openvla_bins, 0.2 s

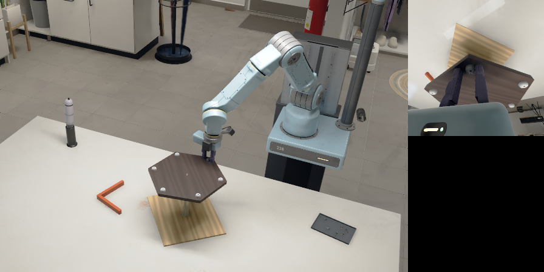R 28 83 1776, -6 83 55, 81 36 -46, 26. Base. Camera 1266, 6 -83 -56

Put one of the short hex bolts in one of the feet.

129 125 125 128 128 128 91 128 128 128
